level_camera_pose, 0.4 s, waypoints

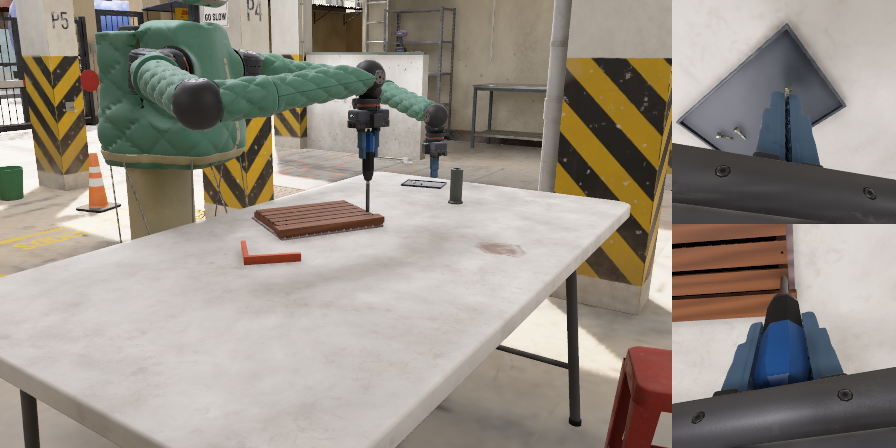R 89 272 1712, 0 100 0, 82 0 57, 31. L 355 429 2219, 1 100 -1, 27 -1 -96, 2. Base. Camera 470, 0 27 96, 100 0 0
R522568678500600500582500557031 L589607805501600499527499404002 B500500500

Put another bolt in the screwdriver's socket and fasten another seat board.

R522569678501600500582500557000 L576599791509599490511489401000 B500501500
